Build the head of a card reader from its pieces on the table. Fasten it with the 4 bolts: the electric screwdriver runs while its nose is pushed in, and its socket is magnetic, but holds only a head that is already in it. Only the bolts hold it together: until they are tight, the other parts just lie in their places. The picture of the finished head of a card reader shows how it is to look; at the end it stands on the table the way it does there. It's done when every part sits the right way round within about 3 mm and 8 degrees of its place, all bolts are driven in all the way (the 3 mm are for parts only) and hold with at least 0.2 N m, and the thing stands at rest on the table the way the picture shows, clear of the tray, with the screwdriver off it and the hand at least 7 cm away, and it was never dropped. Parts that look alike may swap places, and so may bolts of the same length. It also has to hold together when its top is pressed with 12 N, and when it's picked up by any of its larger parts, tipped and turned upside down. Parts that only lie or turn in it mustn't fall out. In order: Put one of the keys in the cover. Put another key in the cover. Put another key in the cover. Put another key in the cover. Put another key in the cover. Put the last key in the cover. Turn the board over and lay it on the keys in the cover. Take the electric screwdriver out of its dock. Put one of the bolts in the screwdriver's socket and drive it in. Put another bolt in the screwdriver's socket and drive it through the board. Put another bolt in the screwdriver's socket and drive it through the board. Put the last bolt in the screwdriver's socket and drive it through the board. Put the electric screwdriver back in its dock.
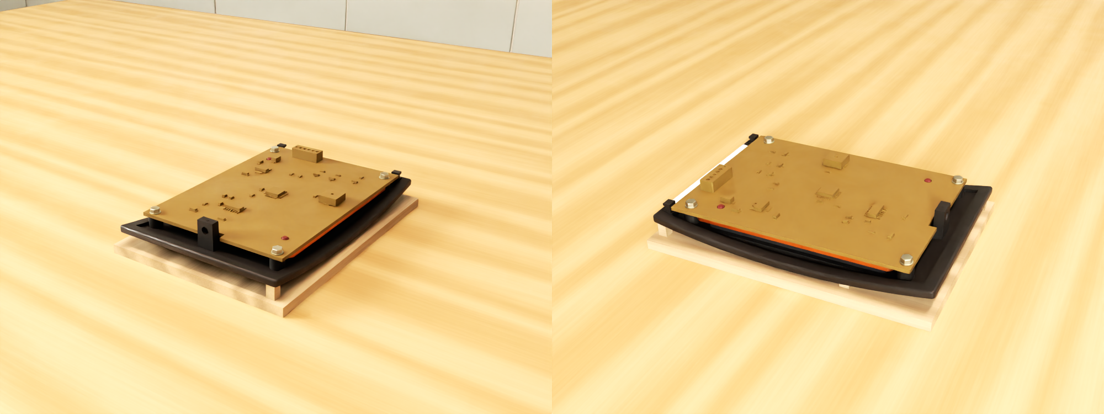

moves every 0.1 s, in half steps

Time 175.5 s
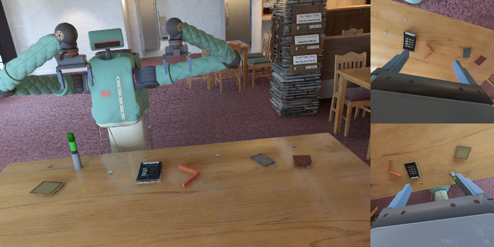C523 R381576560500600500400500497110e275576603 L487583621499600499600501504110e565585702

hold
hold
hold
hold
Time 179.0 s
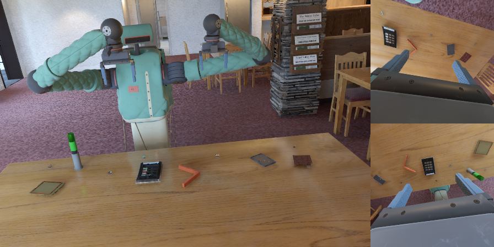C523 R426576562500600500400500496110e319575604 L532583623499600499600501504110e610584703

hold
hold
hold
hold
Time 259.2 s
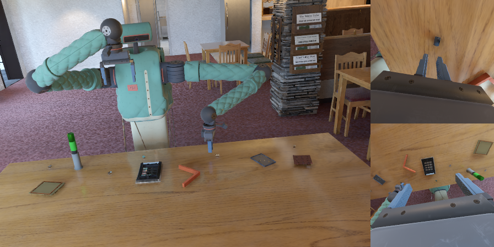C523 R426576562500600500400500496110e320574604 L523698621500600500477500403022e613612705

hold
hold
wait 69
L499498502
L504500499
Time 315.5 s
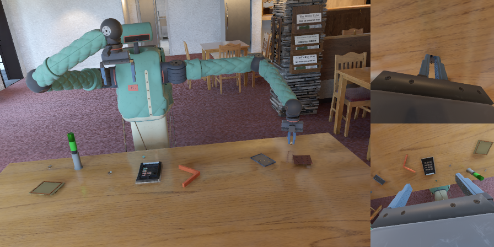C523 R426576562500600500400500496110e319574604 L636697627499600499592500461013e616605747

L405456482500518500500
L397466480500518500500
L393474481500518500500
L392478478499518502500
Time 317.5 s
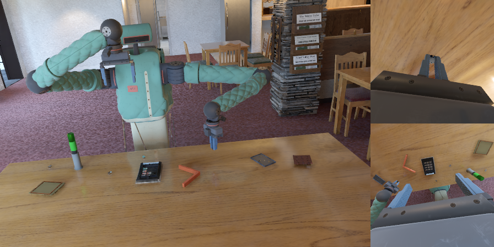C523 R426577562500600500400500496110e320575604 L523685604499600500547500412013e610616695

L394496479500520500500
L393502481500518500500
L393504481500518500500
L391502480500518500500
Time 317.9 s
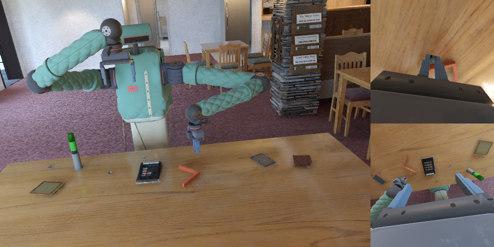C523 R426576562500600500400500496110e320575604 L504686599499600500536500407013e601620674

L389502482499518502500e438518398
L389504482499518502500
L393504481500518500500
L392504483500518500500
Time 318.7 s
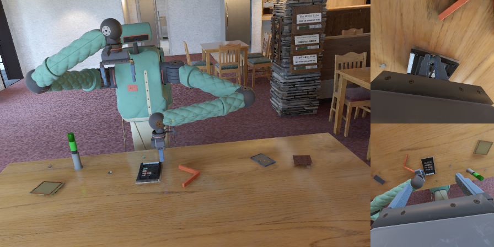C523 R426576562500600500400500496110e320574604 L455690590499600501508501400013e571627636

L413524483498516499500
L436530489498512499500e443520460
L461532497499506502500
L483522501
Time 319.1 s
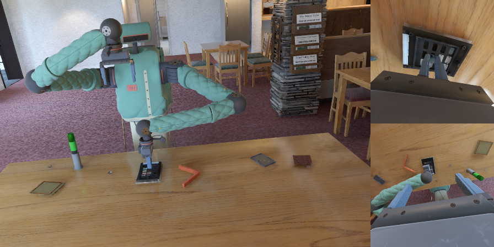C523 R426576562500600500400500496110e320573604 L441697587499600500499500400013e559631628

L497512503
L500502500
hold
hold
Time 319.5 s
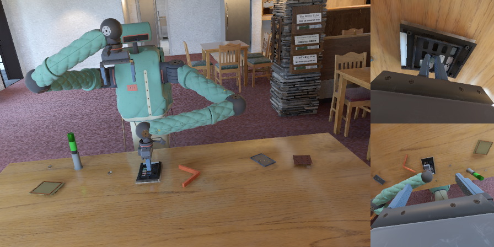C523 R426576562500600500400500496110e320574604 L440699587498600500499500400013e559632628

hold
hold
L499496502501502498500
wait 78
L499500502
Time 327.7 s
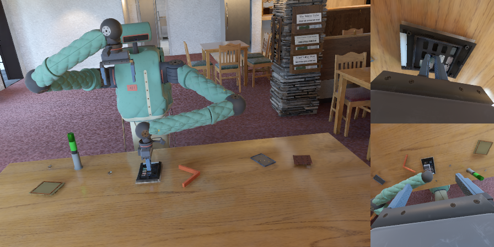C523 R426576562500600500400500496110e320574604 L440699587499600501498501400013e559632627

L498502501
L498504501
L498504501
L498504501
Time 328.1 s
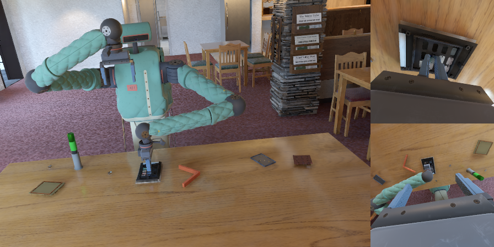C523 R426576562500600500400500496110e320574604 L440700587499600501498501400013e558633627

L498504501
hold
L499500502
hold
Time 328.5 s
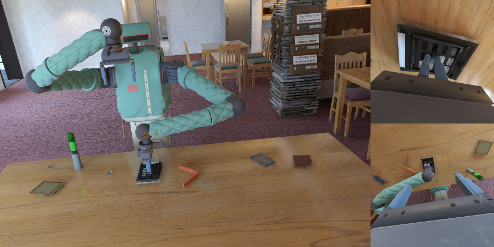C523 R426576562500600500400500496110e320574604 L440701587499600501498501400013e558633627

hold
hold
hold
hold
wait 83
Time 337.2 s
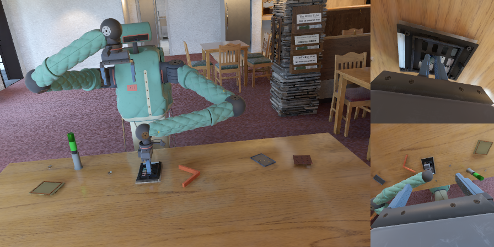C523 R426576562500600500400500496110e320574604 L440701586499600501498501400013e558633627

Re503494503
Re495472511
Re492456514
Re493450517
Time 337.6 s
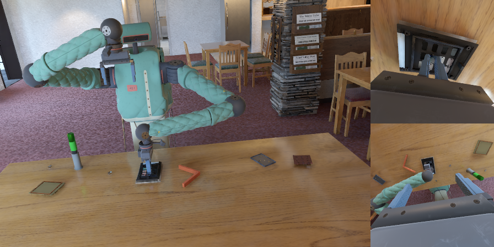C523 R426576562500600500400500496110e318567607 L440701586499600501498501400013e558633627

Re495456517
Re497458518
hold
hold
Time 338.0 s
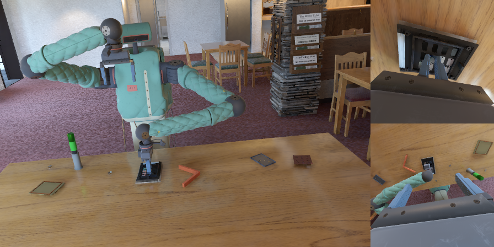C523 R426576562500600500400500496110e316557611 L440701587499600500498500400013e558634627

hold
hold
Re507502496
hold
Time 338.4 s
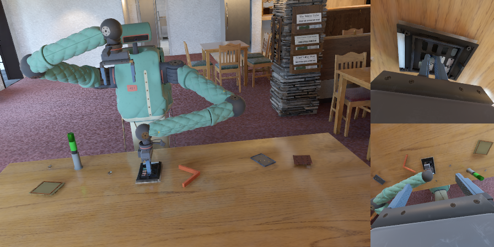C523 R426576562500600500400500496110e316557611 L440701586499600501498501400013e558633627

hold
hold
hold
L498498501500500500514
L498498501500498500504
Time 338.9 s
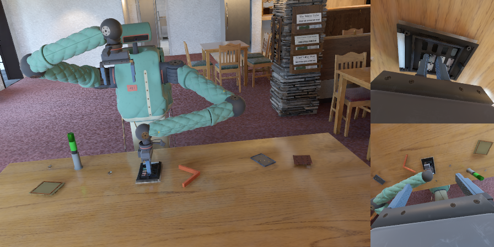C523 R426576562500600500400500496110e316556611 L440701586499600501498501400027e558633627

hold
L499498502498500499495
L499498502498502499497
L499498502500500500500
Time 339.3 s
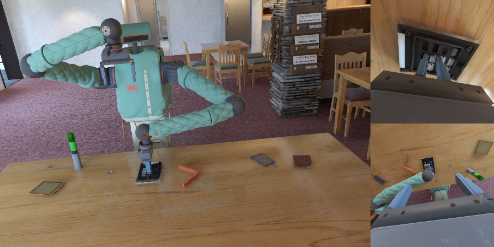C523 R426576562500600500400500496110e316556611 L440701587499600500498500400018e558634627

R497498503 L499496502
R492510506500502500500e498498501 L499492502
R485524510500506500500e486488511 L504484501
R472546517500510500500 L520468502500496500500
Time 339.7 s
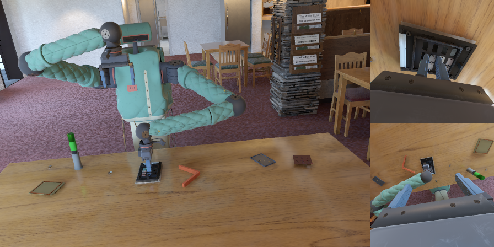C523 R424580563499600500400499499110e313554613 L441699587499600500499500400018e559633627

R458570521500516500460e455532505 L539454503498492499500
R451586523500518500460 L560450501498486499500
R451588525501520498460 L579456502498482499500e558472542
R449592524501520498460 L595464503500480500500
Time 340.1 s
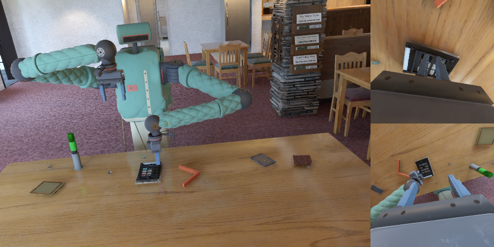C523 R415596567500600500401500511078e301561616 L453691587499600499509499400018e569627635

R449590524500520500460e447548511 L601470503500480500500
R451592525500520500463 L602478501499480498500
R455590526500518500500 L602484501499480498540
R451598525500518500500 L606488502499480498540
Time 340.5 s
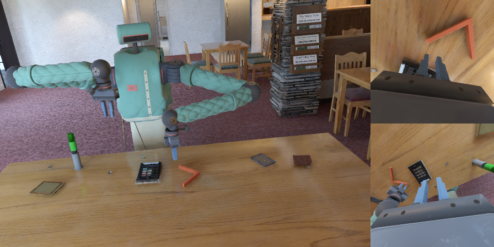C523 R404619573500600500404500527022e289571619 L478686587500600498525498403026e584623649

R451596525500520500500e456548516 L605488504498480499540e555486568
R450594523500520500500 L605488504498480499540
R452588521500518500500 L605488504498482499540
R454594522500520500500 L606492502498480499527
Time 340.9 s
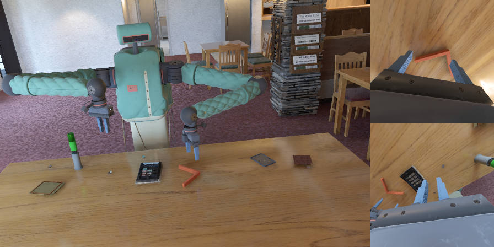C523 R394640578500600500409500540022e278580624 L501684587500600497539497408100e597620666

R458596521500520500500e469548514 L606492500498480499500e535488565
R458598521500520500500 L606494502499480498500
R461594520500518500500 L606494502499480498500
R459598517500520500500e477550514 L606494502498480499500
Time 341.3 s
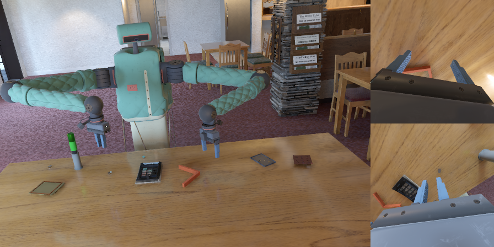C523 R387659581500600500414500552022e270591628 L521684587501600496551496414100e605617682

R463598514500520500500 L602492501498480499500e521488554
R466600515500520500500 L602494501498480499500
R471600514499518498500 L602492499496480499500
R473606513501518498500 L604502502496480499500
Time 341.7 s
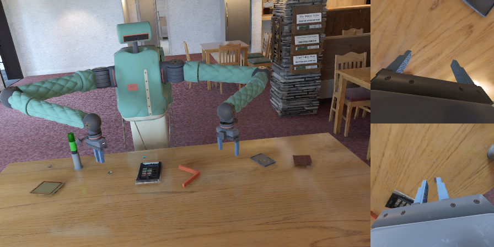C523 R379684584500600500424500565022e266599632 L547683587502600494564494424100e610614696

R479592508500518500500 L604498502498480499500
R486570506500514500500 L606500502498480499500
R492544506498508499500 L601500503498482499500
R494520505498504499500 L603500503496480499500
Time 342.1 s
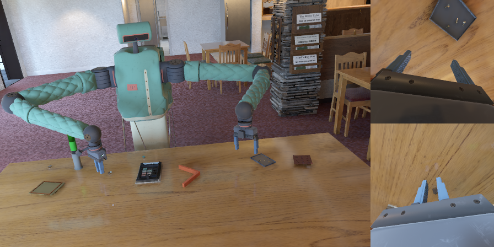C523 R377698585500600500430500572022e265608633 L569684587503600493575493434100e613613707

R497506503 L607500505496480499500
L605500506498480499500
R498496501500500500500 L603502505498480499500
L603502503496480501500
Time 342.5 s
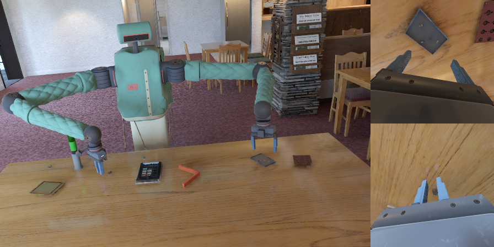C523 R377698585500600500430500572022e264608633 L592685588503600492584493446100e614612714

L604502502496480501500
R499498502 L606504502498480499500
L604510502498482499500
L602516501496480499500
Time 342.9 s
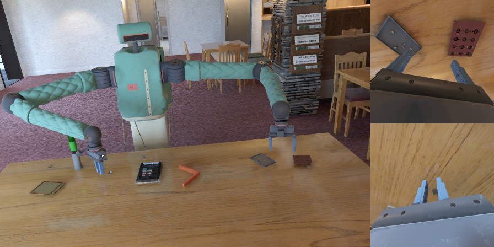C523 R377698585500600500430500572022e265608633 L615688588504599491591493459100e615612718

L599518498496480499500
L594522499496480499500e497504476
L581524501498482499500
L564520502498486499500
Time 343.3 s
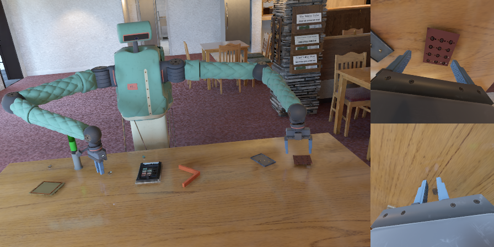C523 R377698585500600500430500572022e265608633 L635693587505599490596492472100e615612716

L539516503498492499500
L516504503
L504498501
hold
hold
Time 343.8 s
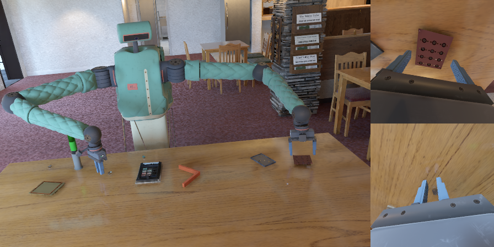C523 R377698585500600500430500572022e264608633 L639695587505599489596492474100e614613716

hold
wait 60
R503500505
R509502511
R520506523500498500500
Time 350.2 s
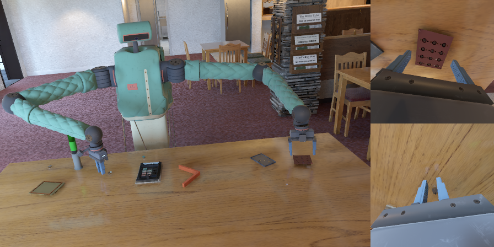C523 R378699587500600500430500572022e265608632 L639695587505599489596492474100e614613716

R530510532
R530514532
R526516526500498500500
R517514520
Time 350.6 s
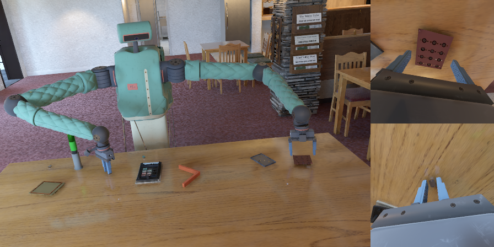C523 R385702593500600500429500571022e269611629 L639695587505599489596492474100e614613715

R507510511
hold
hold
hold
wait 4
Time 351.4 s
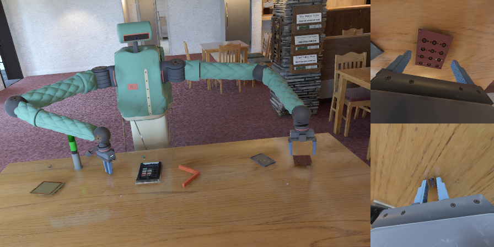C523 R385703593500600500429500571022e269612628 L639695587505599489596492474100e614613716

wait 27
R499500502
R500502500500500500495
hold
hold
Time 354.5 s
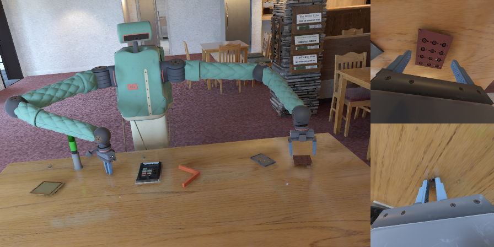C523 R385704593500600500429500571017e270612628 L639695587505599489596492474100e614613716

R498498501498500499495
hold
R498498501500500500496
hold
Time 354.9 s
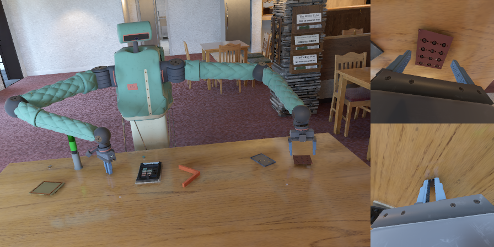C523 R385704593500600500429500571014e270612628 L639695587505599489596492474100e614613716

R499498502500500500496
R499498502500500500505
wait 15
R499490502500502500500
R504480501500504500500
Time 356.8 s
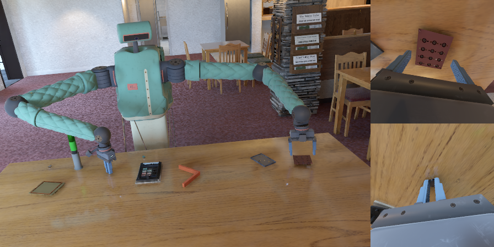C523 R386703593500600500430500571013e270612628 L638695587505599489596492474100e614613716

R521460500500514500500
R542444500500524500500e534478468
R569442500500532500500 Le498506485
R589452501500538500500
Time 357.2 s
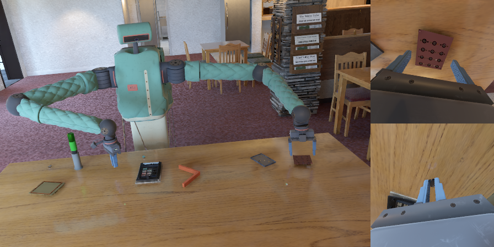C523 R397692593500600500445500583013e276608623 L639695587505599489596492475100e615613716

R599466502500542500500
R603478505498542499500
R609486505499542498500 L497494503
R604494502501542498500e604512445
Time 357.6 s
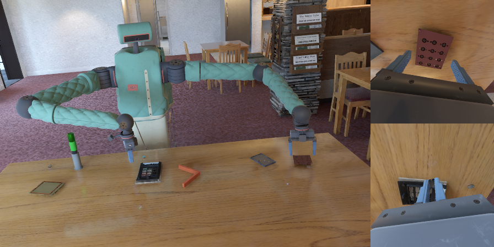C523 R420689593500600501474499596013e294608611 L639695587505599489596492474100e615613716

R604508502500542500500 Le496506484
R594520501498538499500e600526459
R568530501499530498500
R539544501499520498500
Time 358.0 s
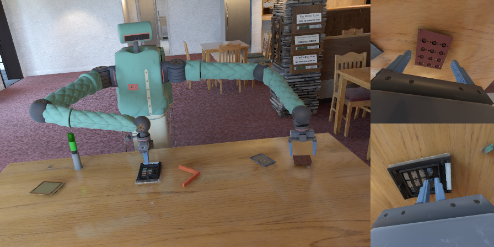C523 R439694593500600501499499600013e313612602 L639696587505599489596492474100e615612716

R515532500498510499500
R502520499
R499508502
hold
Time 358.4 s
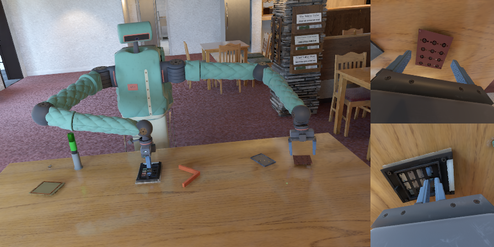C523 R440698592500600500502500600013e316616601 L639695587505599489596492474100e615612716

R499498502
hold
hold
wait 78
R498498501
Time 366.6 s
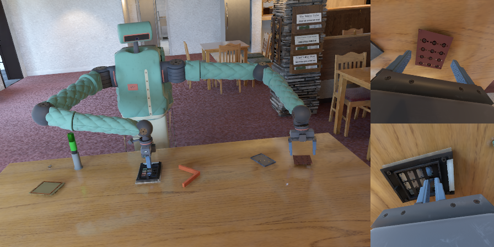C523 R440698592500600500502500600013e316616601 L639695587505599489596492474100e615612716

R498500501
R498504501
R500508500
R500508500
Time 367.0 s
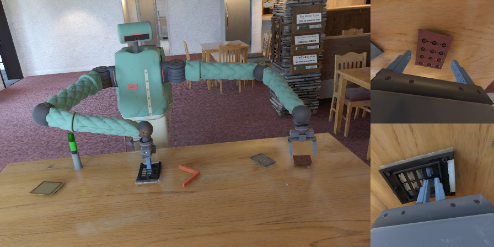C523 R440700592500600500502500600013e316616601 L639695587505599489596492474100e615612716

R498506501
R498502501
R499500502
hold
